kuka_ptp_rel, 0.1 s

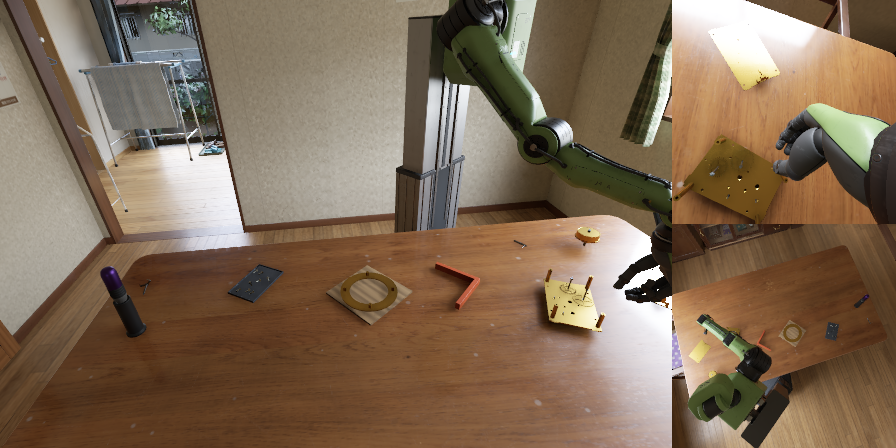R joints 39 -1 41 -78 -26, 552 -151 867, -51 -25 -82, 73 37 -57, 16, tips 15 31 124, 24 63 125, 6 63 125, -10 40 66. Torso joints 865. Base. Camera 625 -1028 1440, -68 53 -51, 64 77 -6

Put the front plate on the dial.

PTP_REL {A1 -0.32, A2 -0.14, A3 0.16, A4 0.03, A5 -0.39}
GRIP(16.5)
